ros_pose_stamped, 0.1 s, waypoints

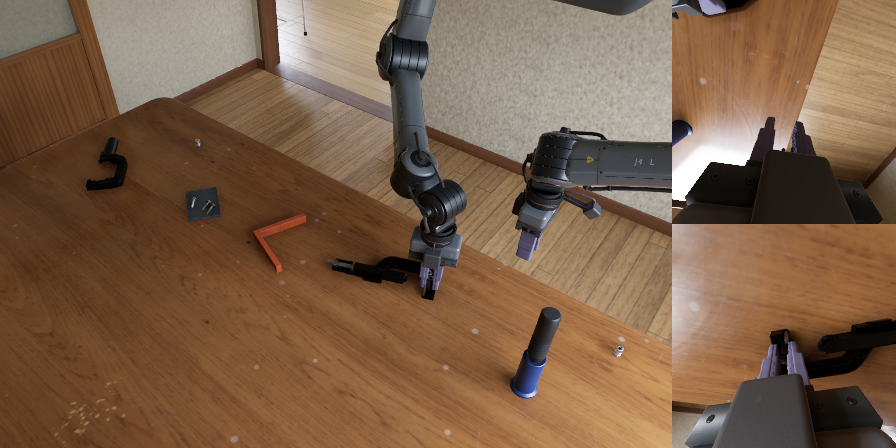R 323 -30 791, 0 0 -100, 38 -93 0, 14. L 187 105 866, 0 0 -100, -100 -6 0, 27. Base. Camera 1067 336 1664, -58 -48 -66, -64 77 0
right_pose: {position: {x: 0.3229, y: -0.0303, z: 0.7913}, orientation: {x: -0.981, y: -0.192, z: -0.002, w: 0.001}}
right_gripper: {position: 0.0143}
left_pose: {position: {x: 0.1869, y: 0.1052, z: 0.8663}, orientation: {x: -0.728, y: 0.686, z: -0.001, w: 0.000}}
left_gripper: {position: 0.0265}
base: {forward: 0.0000, left: 0.0000, turn_left: 0.000}

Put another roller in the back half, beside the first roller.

right_pose: {position: {x: 0.3229, y: -0.0302, z: 0.7913}, orientation: {x: -0.981, y: -0.196, z: -0.007, w: 0.004}}
right_gripper: {position: 0.0219}
left_pose: {position: {x: 0.1876, y: 0.1054, z: 0.8667}, orientation: {x: -0.728, y: 0.686, z: -0.001, w: 0.000}}
base: {forward: 0.0005, left: -0.0002, turn_left: 0.000}
